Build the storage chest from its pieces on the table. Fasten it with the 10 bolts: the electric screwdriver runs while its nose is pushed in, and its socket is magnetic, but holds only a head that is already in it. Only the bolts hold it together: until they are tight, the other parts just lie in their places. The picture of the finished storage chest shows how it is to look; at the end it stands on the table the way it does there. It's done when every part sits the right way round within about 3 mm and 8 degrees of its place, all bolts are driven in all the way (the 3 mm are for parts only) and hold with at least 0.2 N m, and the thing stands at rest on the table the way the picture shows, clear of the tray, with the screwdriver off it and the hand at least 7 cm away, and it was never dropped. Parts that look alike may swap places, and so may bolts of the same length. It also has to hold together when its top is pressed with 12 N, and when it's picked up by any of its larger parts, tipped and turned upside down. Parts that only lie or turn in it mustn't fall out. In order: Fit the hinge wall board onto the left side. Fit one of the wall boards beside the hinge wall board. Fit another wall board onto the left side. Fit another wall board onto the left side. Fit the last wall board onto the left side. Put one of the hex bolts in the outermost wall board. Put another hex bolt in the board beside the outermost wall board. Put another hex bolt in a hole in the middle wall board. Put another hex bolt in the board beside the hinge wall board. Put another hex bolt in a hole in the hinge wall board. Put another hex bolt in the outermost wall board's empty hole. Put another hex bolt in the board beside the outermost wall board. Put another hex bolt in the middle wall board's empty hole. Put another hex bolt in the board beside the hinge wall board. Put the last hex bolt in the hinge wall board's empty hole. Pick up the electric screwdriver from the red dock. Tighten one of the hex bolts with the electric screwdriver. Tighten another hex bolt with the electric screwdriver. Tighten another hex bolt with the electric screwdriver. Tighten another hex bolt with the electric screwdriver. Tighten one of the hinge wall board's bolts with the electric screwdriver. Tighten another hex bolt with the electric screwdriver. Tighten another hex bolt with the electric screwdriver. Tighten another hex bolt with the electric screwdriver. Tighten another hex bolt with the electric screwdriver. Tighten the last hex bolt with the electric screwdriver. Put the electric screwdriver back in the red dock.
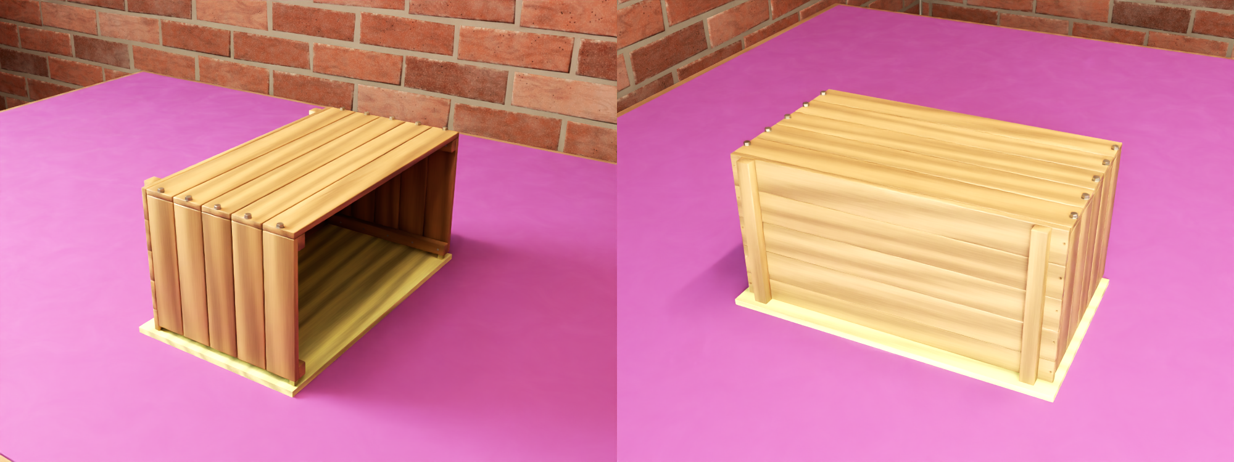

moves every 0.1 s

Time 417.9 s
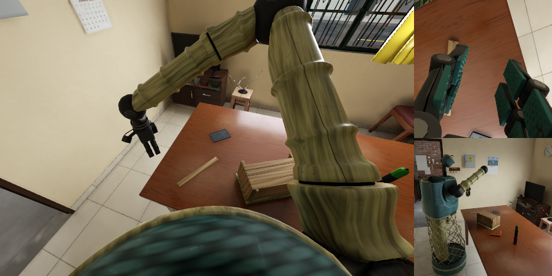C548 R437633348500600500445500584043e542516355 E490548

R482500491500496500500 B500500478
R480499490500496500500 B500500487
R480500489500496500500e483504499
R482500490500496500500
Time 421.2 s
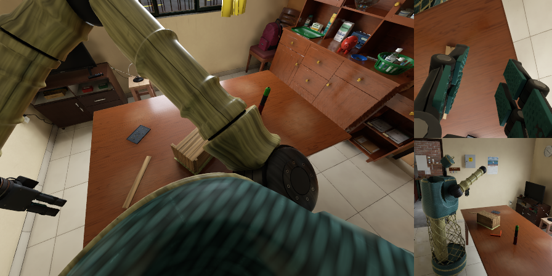C554 R371631270500600500403500524043e445515345 E452554

hold
hold
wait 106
R500499500
R501497501
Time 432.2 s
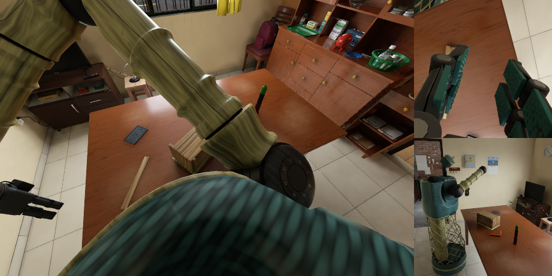C555 R370630267500600500402500521043e442515344 E450554

R502494502
R505496508
R509502514500499500529
R514511523e513504518
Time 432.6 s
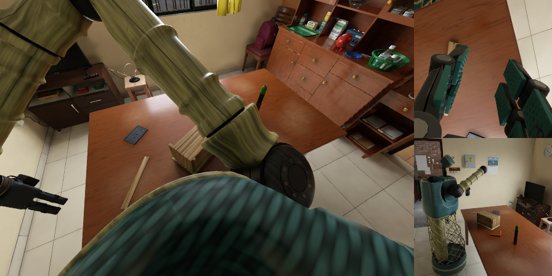C555 R373630272500600500402500521050e445513346 E450554

R518518530500499500500
R521525533
R523530534500499500500e516512525
R523532535500498500500
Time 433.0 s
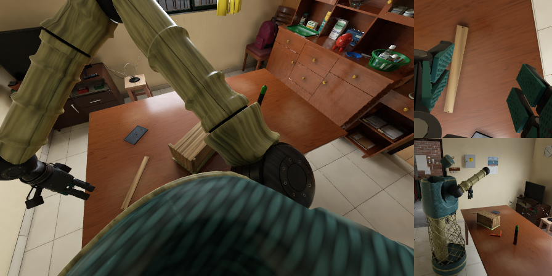C555 R380640284500600500402500519072e452517356 E450554

R524533536e517515525
R523532537500499500500
R523533538501498500500e517516523
R521534536
